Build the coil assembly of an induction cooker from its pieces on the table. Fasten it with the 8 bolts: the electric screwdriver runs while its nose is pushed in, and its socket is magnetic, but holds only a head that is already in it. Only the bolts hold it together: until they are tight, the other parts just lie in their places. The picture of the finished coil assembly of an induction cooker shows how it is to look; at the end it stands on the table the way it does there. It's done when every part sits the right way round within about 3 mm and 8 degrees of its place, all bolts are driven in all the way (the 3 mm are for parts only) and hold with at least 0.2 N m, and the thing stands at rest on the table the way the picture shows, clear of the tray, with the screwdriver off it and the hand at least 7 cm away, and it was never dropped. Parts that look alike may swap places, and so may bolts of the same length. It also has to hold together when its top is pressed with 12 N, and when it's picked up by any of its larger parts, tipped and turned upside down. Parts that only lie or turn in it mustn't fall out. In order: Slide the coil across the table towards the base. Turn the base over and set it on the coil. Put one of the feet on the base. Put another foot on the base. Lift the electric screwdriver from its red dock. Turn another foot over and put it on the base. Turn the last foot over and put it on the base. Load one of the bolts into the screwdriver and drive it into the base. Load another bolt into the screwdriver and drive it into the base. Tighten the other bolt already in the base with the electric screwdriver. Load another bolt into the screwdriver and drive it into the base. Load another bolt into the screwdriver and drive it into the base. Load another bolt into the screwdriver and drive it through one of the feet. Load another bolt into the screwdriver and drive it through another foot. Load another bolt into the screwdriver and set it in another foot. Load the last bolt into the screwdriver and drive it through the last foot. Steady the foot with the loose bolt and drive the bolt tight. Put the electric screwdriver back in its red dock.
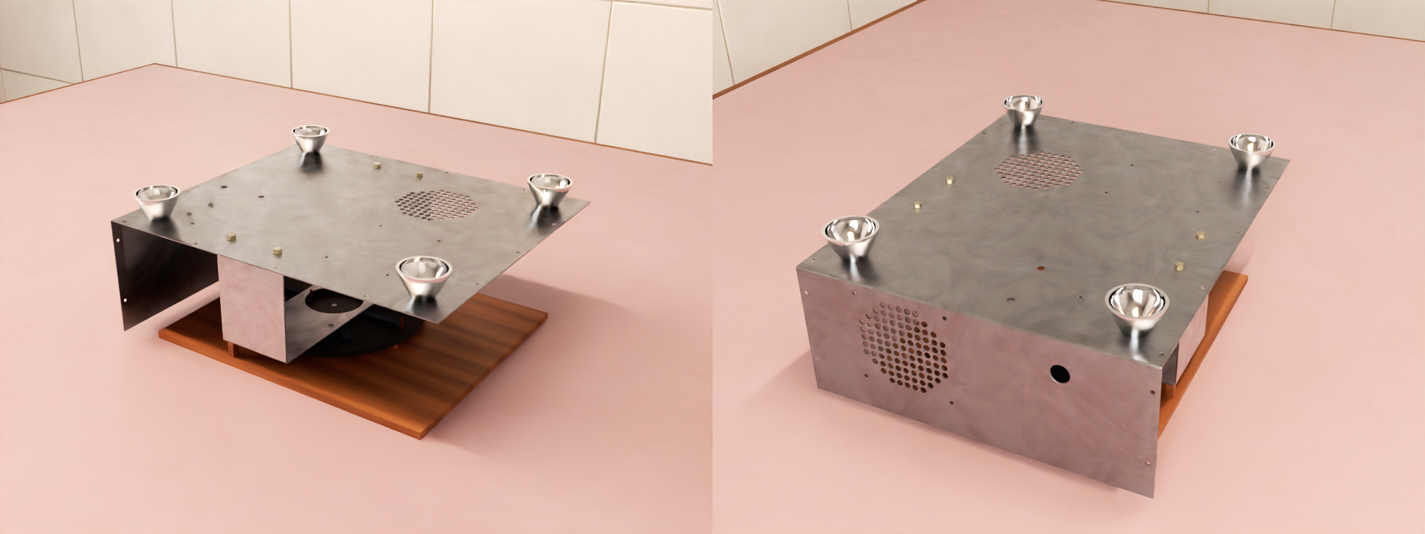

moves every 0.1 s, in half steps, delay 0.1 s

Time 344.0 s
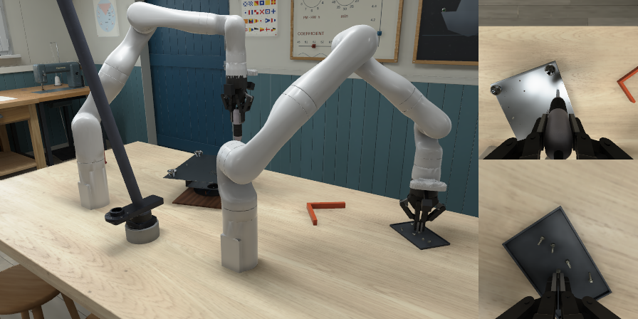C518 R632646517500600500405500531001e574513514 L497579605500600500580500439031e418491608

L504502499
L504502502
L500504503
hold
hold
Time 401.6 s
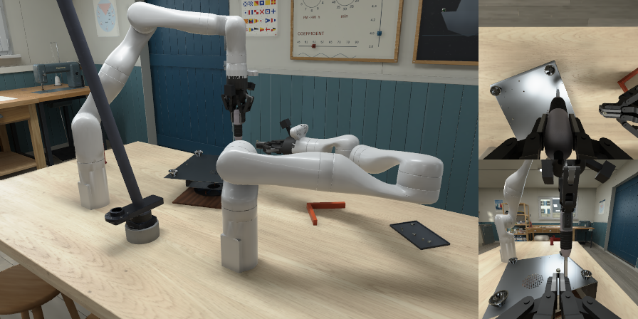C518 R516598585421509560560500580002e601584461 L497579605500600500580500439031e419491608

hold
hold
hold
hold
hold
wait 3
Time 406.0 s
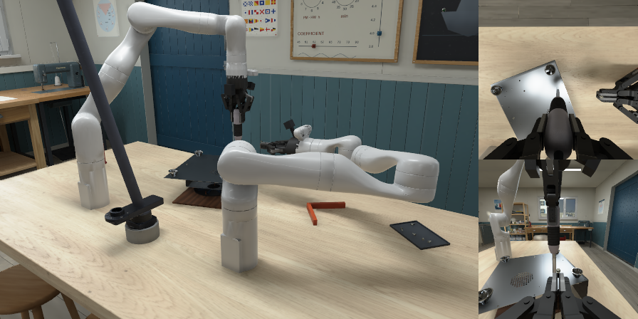C518 R523602595421509560560500580002e602587470 L497578605500600500580500439031e419491608

R542526575 L499482496
R539526578 L499484496
R536526573 L499486496
R527528567 L499490496
R511532559
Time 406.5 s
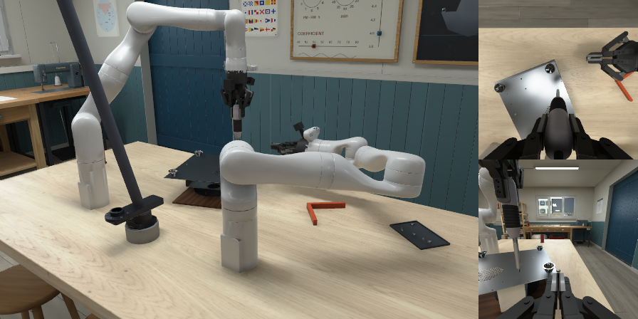C518 R533609615420509560560500580002e602592489 L497574604500600501580501440031e418490607

R490538551
R473546542
R464550536
R464546531
R466540527
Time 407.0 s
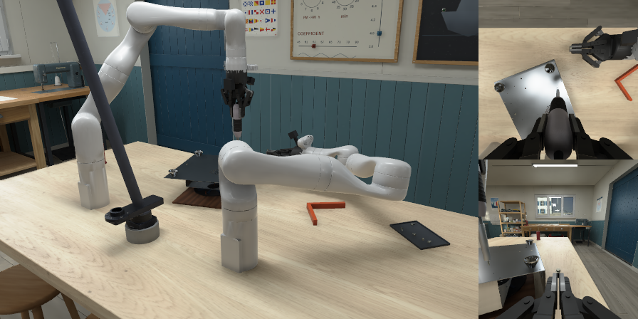C518 R526621626420509560560500580002e599601501 L497574604500600501580501440031e419491607

R465530523
R461522521
R467514519
R469508518
R472506516
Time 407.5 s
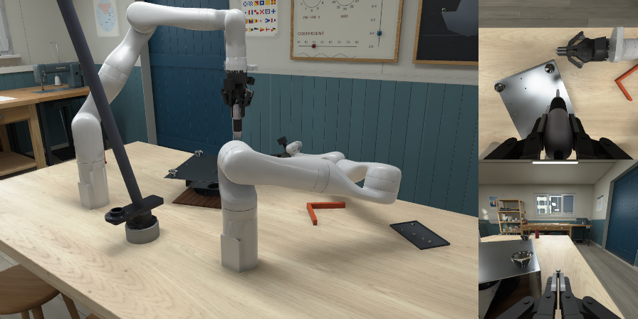C518 R517626632420509560560500580002e597606508 L497574604500600500580501440031e419491607

R477504512
R484504509
R489504505
R495502504
hold
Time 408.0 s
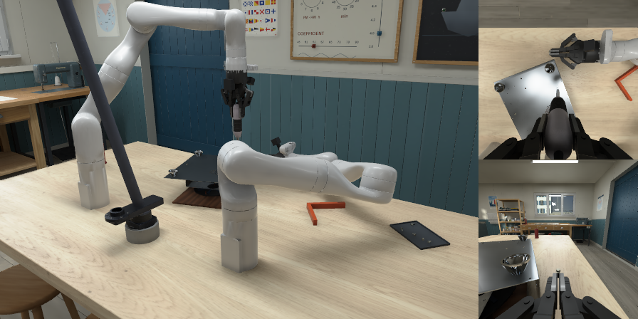C518 R513627634421509560560500580002e595607511 L497574604500600500580501440031e419491607

hold
hold
hold
hold
hold
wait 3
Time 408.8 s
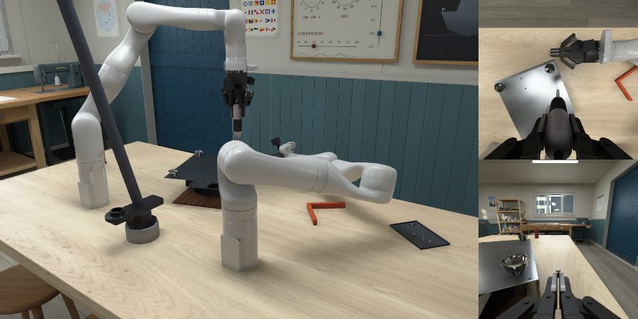C518 R513627634421509560560500580002e595607511 L497574604500600500580501440031e419491607

hold
hold
hold
hold
hold
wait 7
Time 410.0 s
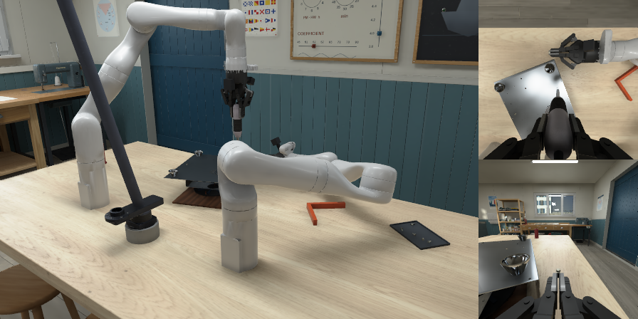C518 R513627634421509560560500580002e595607511 L497574604500600500580501440031e419491607

hold
hold
hold
hold
hold
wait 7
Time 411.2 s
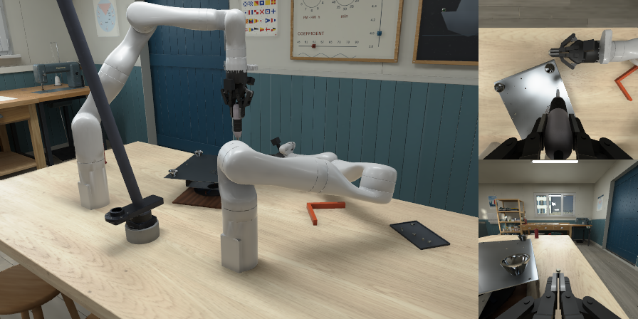C518 R513627634421509560560500580002e595607511 L497574604500600500580501440031e419491607

hold
hold
hold
hold
hold
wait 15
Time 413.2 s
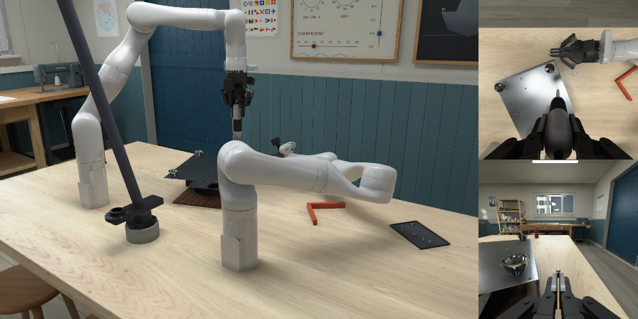C518 R513627634421509560560500580002e595607511 L497574604500600500580501440031e419491607

hold
hold
hold
hold
hold
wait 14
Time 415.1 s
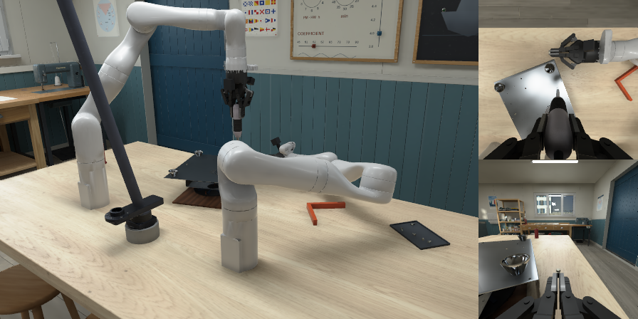C518 R513627634421509560560500580002e595607511 L497574604500600500580501440031e419491607

R497500500
hold
R496502495
R495502494
R495502494
R496500495
R499500496
